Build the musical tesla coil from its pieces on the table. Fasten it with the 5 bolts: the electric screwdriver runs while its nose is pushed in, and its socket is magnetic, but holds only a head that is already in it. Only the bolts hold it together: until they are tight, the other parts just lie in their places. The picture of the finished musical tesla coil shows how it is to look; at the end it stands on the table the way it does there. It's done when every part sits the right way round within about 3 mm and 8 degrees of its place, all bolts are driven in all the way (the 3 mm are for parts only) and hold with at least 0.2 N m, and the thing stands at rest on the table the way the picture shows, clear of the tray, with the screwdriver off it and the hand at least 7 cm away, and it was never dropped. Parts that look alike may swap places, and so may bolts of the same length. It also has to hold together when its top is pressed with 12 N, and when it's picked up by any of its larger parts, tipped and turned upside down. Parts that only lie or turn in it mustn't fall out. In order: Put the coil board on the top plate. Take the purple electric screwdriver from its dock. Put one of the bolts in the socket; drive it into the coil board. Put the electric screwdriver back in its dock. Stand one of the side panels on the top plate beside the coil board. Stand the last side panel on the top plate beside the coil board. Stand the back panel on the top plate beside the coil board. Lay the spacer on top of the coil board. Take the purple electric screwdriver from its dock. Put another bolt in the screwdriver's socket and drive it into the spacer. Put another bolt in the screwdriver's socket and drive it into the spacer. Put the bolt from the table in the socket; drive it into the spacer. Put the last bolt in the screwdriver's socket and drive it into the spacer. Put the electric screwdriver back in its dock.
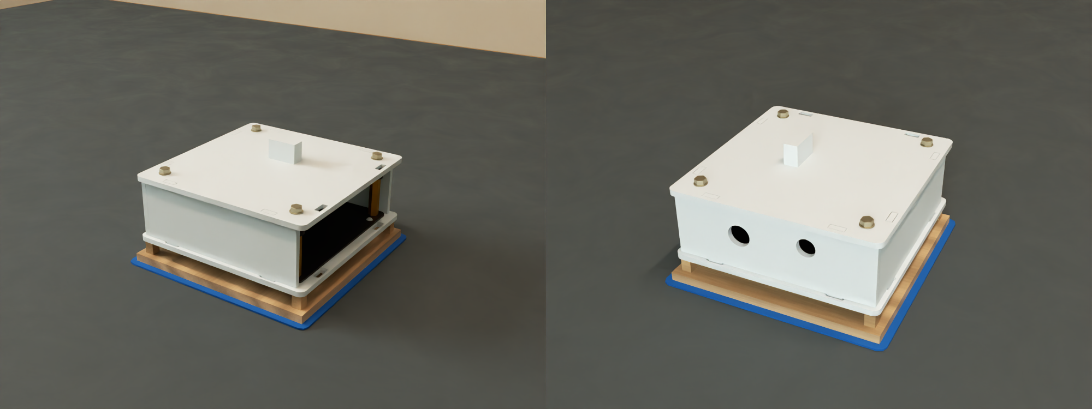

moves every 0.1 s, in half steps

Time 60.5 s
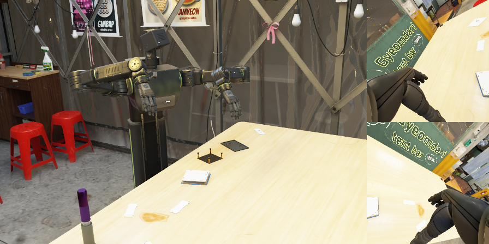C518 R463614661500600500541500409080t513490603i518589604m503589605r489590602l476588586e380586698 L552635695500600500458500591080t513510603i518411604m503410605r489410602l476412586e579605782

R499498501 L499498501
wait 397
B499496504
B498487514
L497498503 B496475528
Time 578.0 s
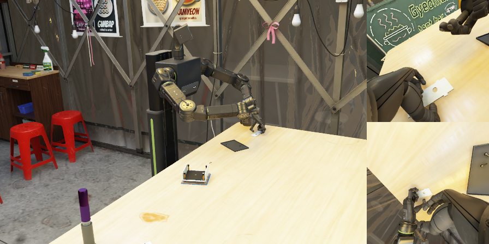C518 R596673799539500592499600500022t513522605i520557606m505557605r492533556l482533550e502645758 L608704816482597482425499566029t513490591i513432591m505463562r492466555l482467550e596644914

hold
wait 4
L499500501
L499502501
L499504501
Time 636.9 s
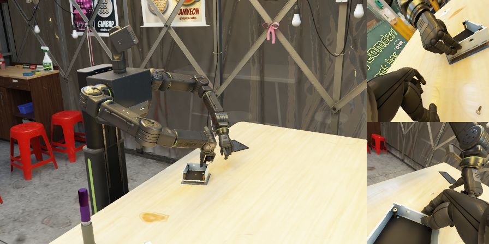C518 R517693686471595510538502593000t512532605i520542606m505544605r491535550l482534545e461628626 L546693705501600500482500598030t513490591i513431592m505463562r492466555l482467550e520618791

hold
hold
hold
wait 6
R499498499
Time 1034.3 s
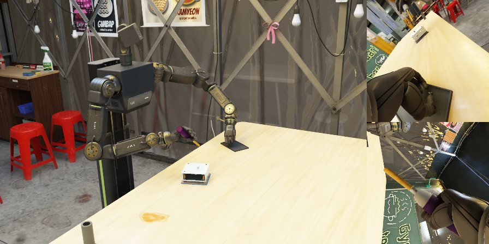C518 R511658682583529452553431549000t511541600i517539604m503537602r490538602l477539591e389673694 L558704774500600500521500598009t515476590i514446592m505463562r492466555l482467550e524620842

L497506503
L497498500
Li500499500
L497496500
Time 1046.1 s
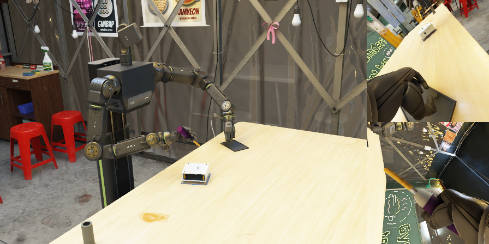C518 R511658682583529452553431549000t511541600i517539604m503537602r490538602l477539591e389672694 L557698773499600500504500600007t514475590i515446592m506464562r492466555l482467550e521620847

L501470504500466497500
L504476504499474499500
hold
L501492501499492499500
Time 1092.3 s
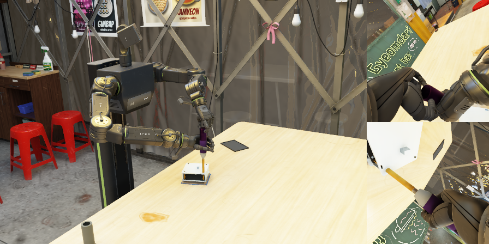C518 R528661655584524451547510587000t514541601i519541605m505537602r490538602l478543591e409629648 L519642660500600500457501590016t513481591i514443592m505463553r492464547l482465543e517601757

hold
hold
Rt497524486
hold
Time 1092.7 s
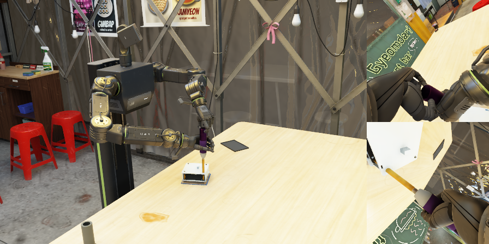C518 R528662655584524451548510587000t514541601i519541605m505537602r490538602l478543591e409629648 L519642660500600500457500590016t513481591i514443592m505463553r492464547l482465543e517601757

hold
hold
hold
hold
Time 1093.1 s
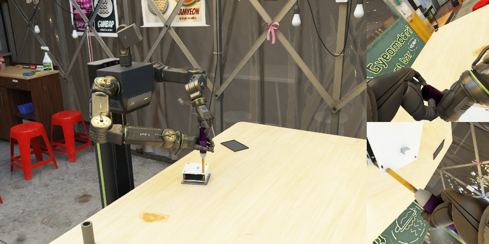C518 R528662655584524451547510587000t514541601i519541605m505537602r490538602l478543591e409629648 L520642660500600500456500590016t515481591i514443592m505463553r492464547l482465543e517601757

Li506525483
Li505525484
hold
hold
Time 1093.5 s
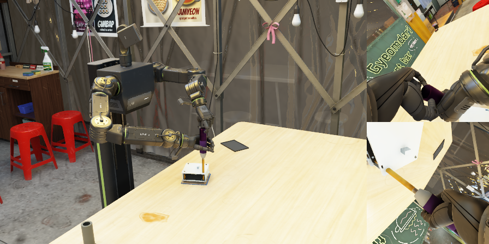C518 R528662655584524451547510587000t514541601i519541605m505537602r490538602l478543591e409629648 L519642660500600500456501590016t514481591i515443592m505463553r492464547l482465543e517601757

hold
Rl501501500 L500506503
R498500504
R499498501i496475484 L500504503
R499496501l500501500
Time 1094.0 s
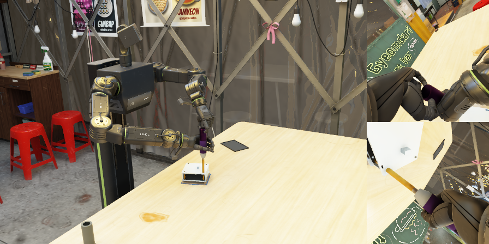C518 R528662655584524451548510587000t514541601i519541605m505537602r490538602l479543591e409629648 L520642660500600500456501590016t514481591i515443592m505463553r492464547l482465543e517601757

R497494503 L500502503e499494499
R498494504 L500500503
Rl499500500 L500500503t501477489i504524485
Lt500488495i502513494
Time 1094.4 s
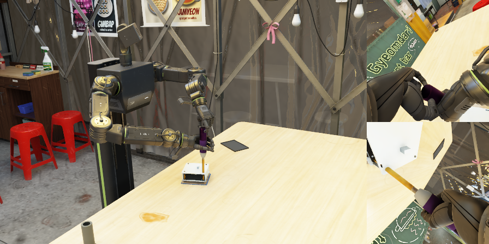C518 R528661655584523451548510587000t514541601i519541605m505537602r489538602l478544591e409629649 L520641660500600500456500590016t514481591i515443593m505463553r492464547l482465543e517600757

Lt500500499i500501500
Lt500501500i500499500
Rl500499500 Lt500502500i500498500
L498502504t500503500i500498500
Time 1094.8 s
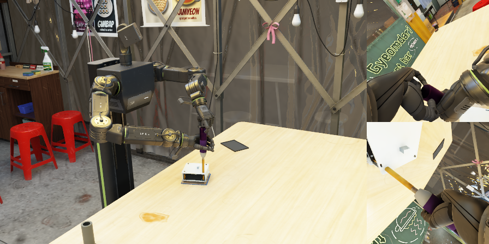C518 R528661655584523451548510587000t514541601i519541605m505537602r490538602l477543591e409629649 L520642660500600500456500590018t514483591i515441593m505463553r492464547l482465543e517600757

Rt497524485 Lt500504500i500497500
Rl501499500 Lt499509500i499491499m500501504r500502502l500502502
Lt499510501i498491499m500500505r500502505l500502505
Lt498505500m500500506r500502505l500501503
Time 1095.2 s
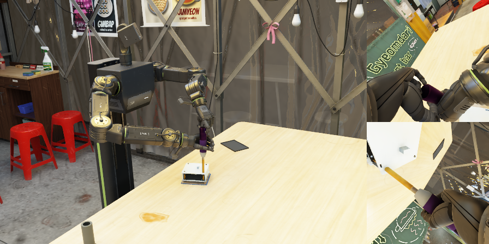C518 R528661655584524451548511587000t514541601i519541605m505537602r490538602l477542591e409628649 L520642660500600500456500590032t513492592i514432592m505463556r492466550l482467546e517600757

Lt500500499m500500504r500500503l500500502
Rl501499500 Lt500498499m500500504r500500502l500500501
R497498503501500499500t496524485 L500498503m500500505r500500502
R494498497506500495500 Lm500499506l500500501
R488496490512500492500 L499496501m500499506r500500502l501500501
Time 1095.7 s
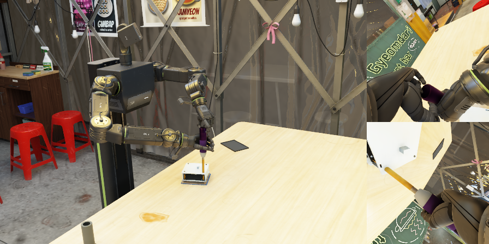C518 R528661655584523451548509587000t514541601i519541605m505537602r490538602l478542592e408629649 L520641660500600500456501590031t513491591i513431592m505464561r492467553l482467547e517600757

R482498481520500487500 L499492501m500499507l501500501
R477500472526500481500l501499499 L500482503l500500501
R476504468530500480500 L500472506m500500501r500500501l500500501
R474504467532500478500 L504462513m500500496l500500502
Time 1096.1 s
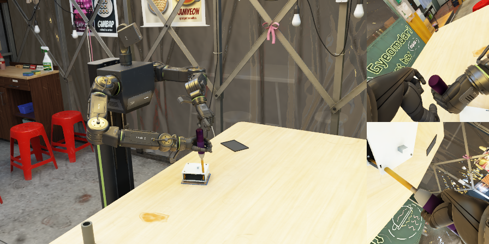C518 R525661651586522454548494588000t514541601i519541605m505537602r490538602l478541591e405631649 L520639660500600500456500590031t513491591i513431592m505463567r492467555l482467549e517599757

R474508464533500477500l501501500 L509460522
R474510464533500477500 L519462532
R476508468530502480500 L527470543
R481502477525502482500l500502500 L535476555
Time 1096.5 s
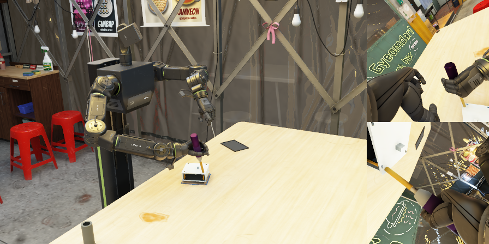C518 R521662646589519458546473585000t514541601i519541605m505537602r489538602l479542591e402634650 L522634664500600500456501590031t513491591i513431592m505463563r492467555l482467550e519596760

R486488485516500488500 L539484559
R493472493 L535488558
R496464498503500497500l500502500 L528492548
R497466503 L517494536e515496527
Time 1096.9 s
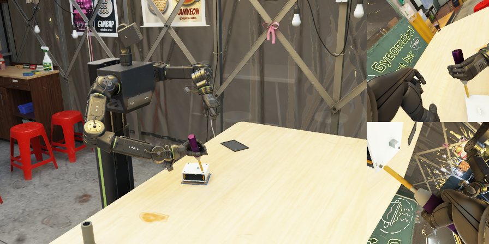C518 R520660644590517459544465583000t514541601i519541605m505537602r489538602l479544591e400634650 L528632672501600499456501590031t513491591i513431592m505463563r492467555l482467550e525596769

R497474503 L512498524
Rl500501501
R500490503
Rl501501500
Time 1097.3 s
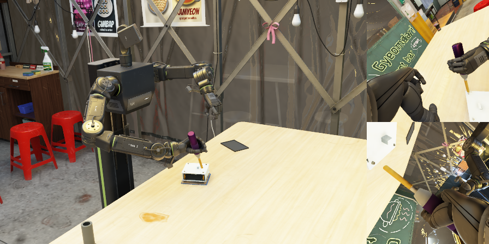C518 R519657644590517459544465582000t514541601i519541605m505537602r489538602l478545591e399634650 L529631674500600500456501590031t513491591i513431592m505463563r492467555l482467550e526595771

Rl501499500
hold
Rl501500500
Rl501500500
hold
hold
hold
hold
hold
Rt496525484
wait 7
Rl502500500
hold
hold
hold
Rl501500499
Ri496475485
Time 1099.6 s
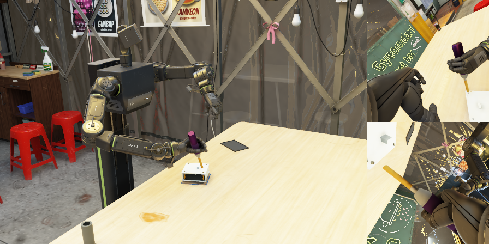C518 R520657644590517459544465582000t514541601i519541605m505537602r490538602l479545591e399634650 L529632674500600500456500590031t513491591i513431592m505463563r492467555l482467550e526595771

Rl501501500
Rl501502500
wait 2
Ri496475484l499502500
hold
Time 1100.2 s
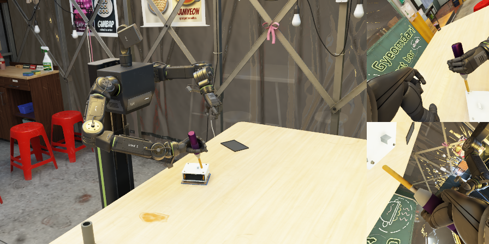C518 R520657644590517459544465582000t514541601i519541605m505537602r489538602l478547591e399634650 L529632674500600500456500590031t513491591i513431592m505463563r492467555l482467550e526595771

hold
hold
Ri496476485
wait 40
R498492504
R500482503
R499474501
